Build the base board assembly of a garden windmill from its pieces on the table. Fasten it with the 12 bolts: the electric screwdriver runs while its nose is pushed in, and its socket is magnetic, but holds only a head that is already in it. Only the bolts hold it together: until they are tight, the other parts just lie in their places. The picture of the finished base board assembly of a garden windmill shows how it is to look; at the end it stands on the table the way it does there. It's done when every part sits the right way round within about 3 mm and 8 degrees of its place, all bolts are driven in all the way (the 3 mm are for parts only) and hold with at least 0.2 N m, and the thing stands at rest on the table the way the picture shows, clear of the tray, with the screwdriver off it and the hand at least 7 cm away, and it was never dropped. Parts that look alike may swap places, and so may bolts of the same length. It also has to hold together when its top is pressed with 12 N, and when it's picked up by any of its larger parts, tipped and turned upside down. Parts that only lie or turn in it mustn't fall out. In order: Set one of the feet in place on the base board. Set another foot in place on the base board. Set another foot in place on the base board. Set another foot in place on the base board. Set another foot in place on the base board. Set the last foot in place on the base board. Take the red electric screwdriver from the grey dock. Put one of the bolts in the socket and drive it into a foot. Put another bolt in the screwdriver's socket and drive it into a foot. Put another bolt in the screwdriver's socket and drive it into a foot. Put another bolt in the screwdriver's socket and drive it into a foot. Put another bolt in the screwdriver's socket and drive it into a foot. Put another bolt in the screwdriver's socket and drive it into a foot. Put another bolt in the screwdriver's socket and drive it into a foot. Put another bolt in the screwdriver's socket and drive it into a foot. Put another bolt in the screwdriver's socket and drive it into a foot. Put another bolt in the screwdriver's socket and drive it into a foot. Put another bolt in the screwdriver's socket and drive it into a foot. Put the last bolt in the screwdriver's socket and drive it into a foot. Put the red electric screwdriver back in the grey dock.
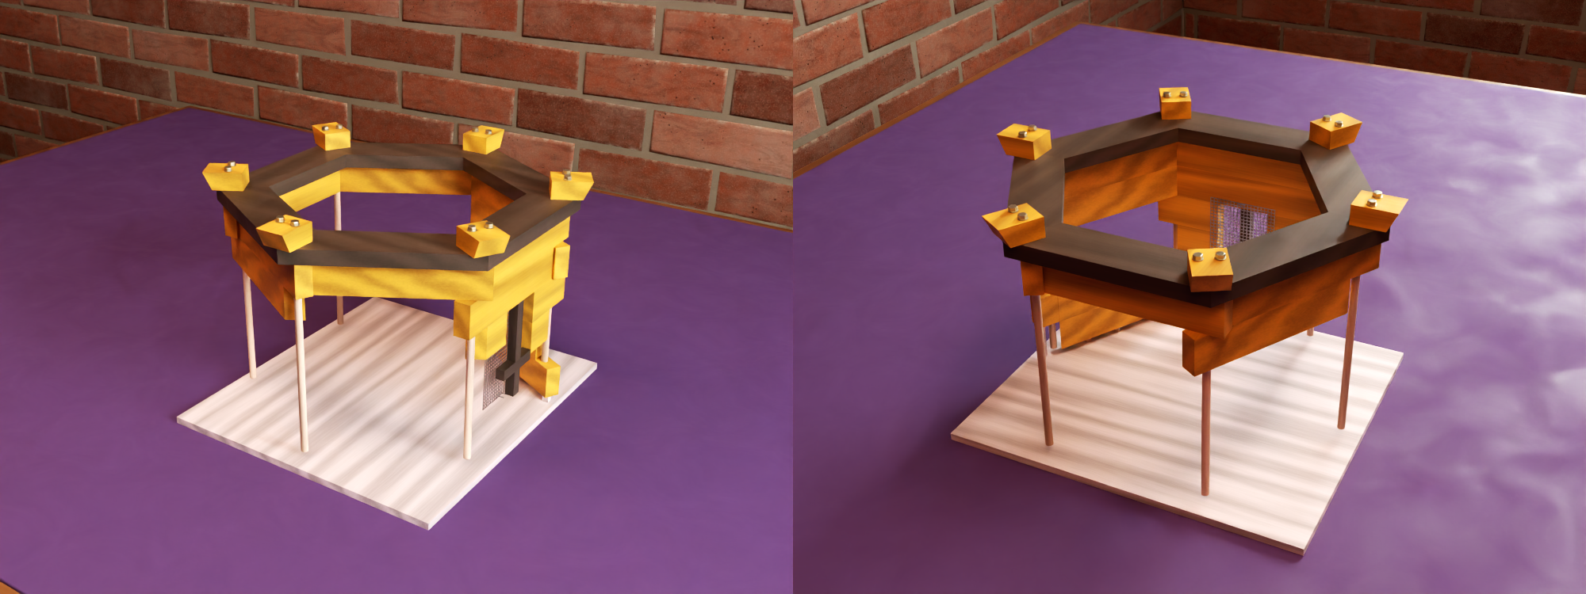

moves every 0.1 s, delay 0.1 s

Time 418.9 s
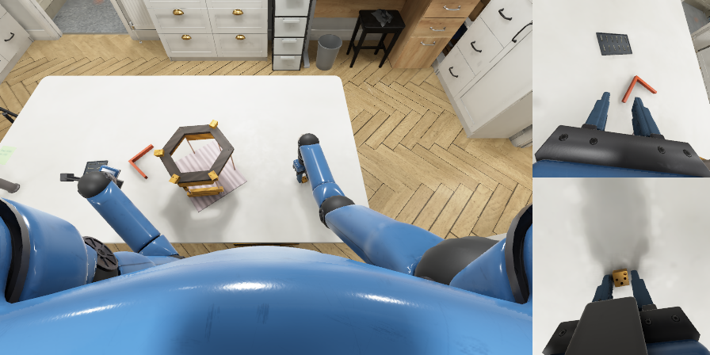C564 R537725356506598484406500465028e542640291 L352679335455577545534468588040e434652253 E500564

hold
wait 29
R500499500
R500497500
R499493500
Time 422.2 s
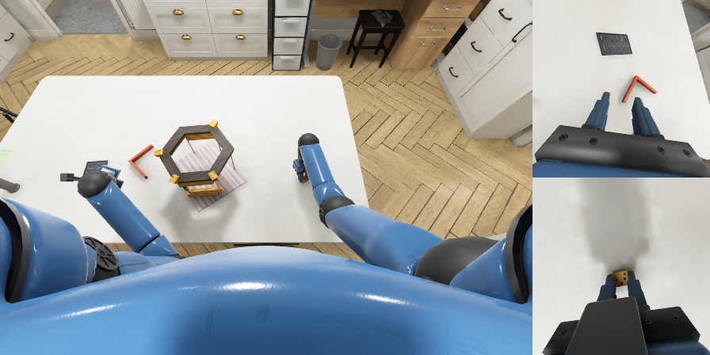C564 R537724357506598484406500465023e542640291 L352678335455577545534468588040e434652253 E500564

R498487499501499501500
R495481498502498503500
R487475499504495507500
R478472499506492511500
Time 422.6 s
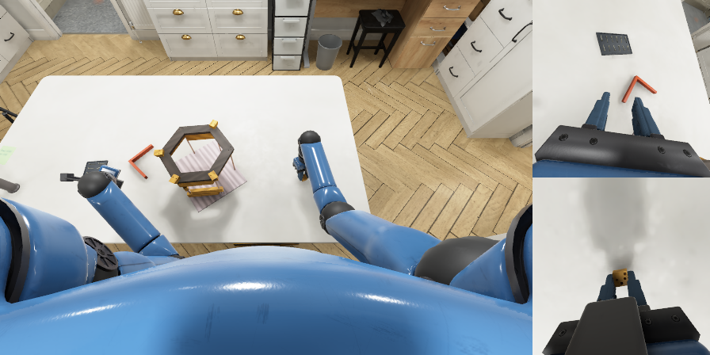C564 R535718356503599486407498463023e543642288 L352679335455577545534468588040e434652253 E500564

R468470498509489516500
R460469497512486520500
R457468497513484522500
R455467498513484523500
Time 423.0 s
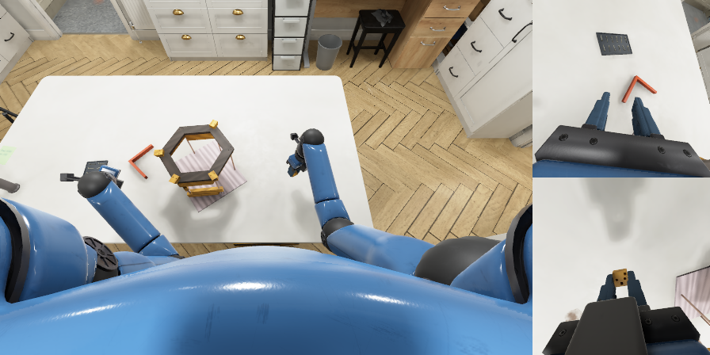C564 R520704355480598500418483445023e543647277 L352679335455577545534468588040e434652253 E500564

R455466498514484523500
R454466498514484523500
R451469498514484524500
R449472500514484524500
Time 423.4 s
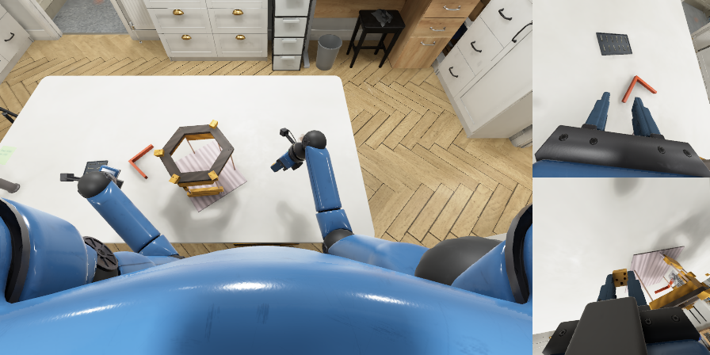C564 R503692354452587510438474426023e544649270 L352678335455577545534468588040e434652253 E500564

R449475501514484523500
R448476502514484523500
R448477501514484524500
R449477500514484524500
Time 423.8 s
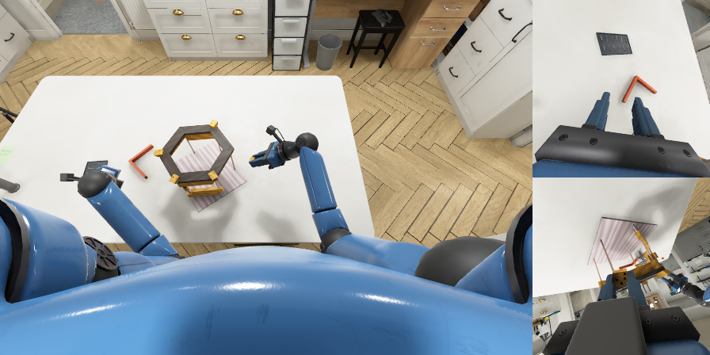C564 R478679354420559509472477407023e542649271 L352678335455577545534468588040e434652253 E500564

R451476499514484523500
R454477498513485522500
R461483498511487518500
R469490499509490515500
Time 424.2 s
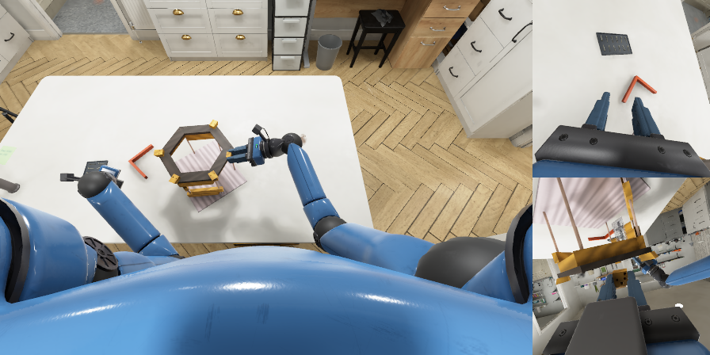C564 R457670354404529497501491400023e538646278 L352678335455577545534468588040e434652253 E500564

R479499499506494510500
R489505499503497505500
R496506499
R500505500
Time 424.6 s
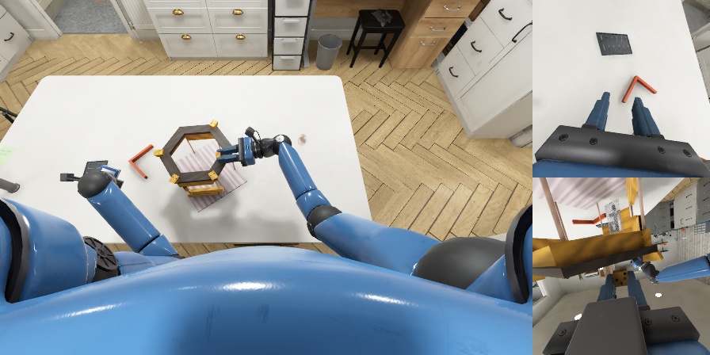C564 R449670353402518490510500400023e534642285 L352679335455577545534468588040e434652253 E500564

hold
R500501501500500500500
hold
hold
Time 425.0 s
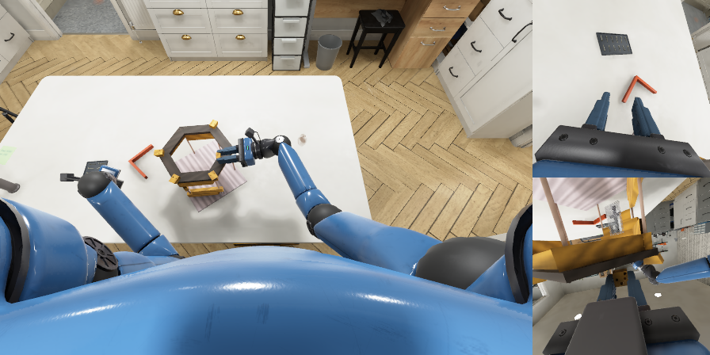C564 R449671353402517490510500400023e533642286 L352678335455577545534468588040e434652253 E500564

hold
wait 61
R500501500
R500503500
R500505500
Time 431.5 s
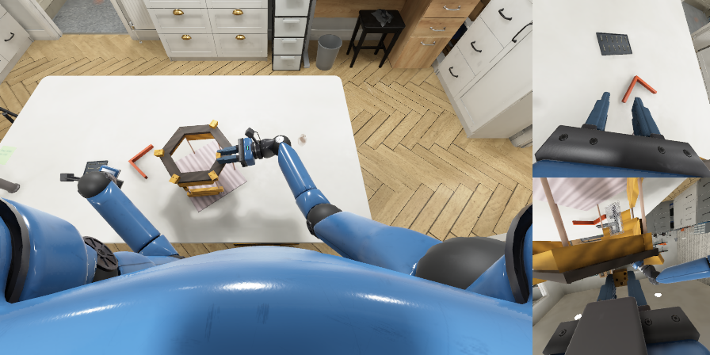C564 R449671353402518490510500400023e533642286 L352679335455577545534468588040e434652253 E500564

R501506500
R501505500
R500503500
R500502500
